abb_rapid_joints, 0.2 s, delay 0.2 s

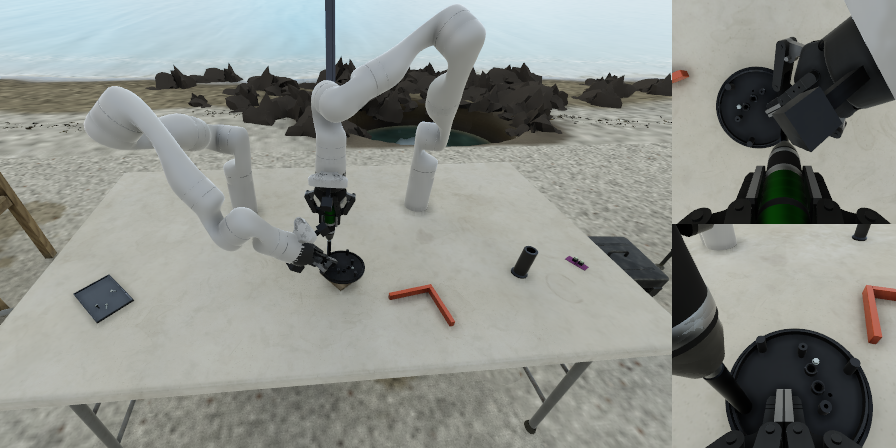R joints -20 62 -50 102 -8 39 108, 428 -41 80, -29 69 -66, 92 40 0, 0. L joints 22 37 -46 86 28 68 118, 384 -38 203, 1 0 -100, -18 -98 0, 30. Camera 1085 -98 741, -78 9 -62, 9 100 2
T_ROB_R: MoveAbsJ [-20.2,62.1,-49.6,101.8,-8.0,38.6,107.5], vmax, fine, tool0;
T_ROB_R: g_MoveTo 0.0;
T_ROB_L: MoveAbsJ [21.5,37.3,-46.1,86.2,28.5,68.1,117.8], vmax, fine, tool0;
T_ROB_L: g_MoveTo 30.0;

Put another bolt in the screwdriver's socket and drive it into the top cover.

T_ROB_R: MoveAbsJ [-19.8,62.6,-49.1,102.0,-7.8,38.1,107.5], vmax, fine, tool0;
T_ROB_L: MoveAbsJ [21.8,37.7,-45.8,86.5,28.8,67.8,117.5], vmax, fine, tool0;
T_ROB_L: g_MoveTo 0.1;
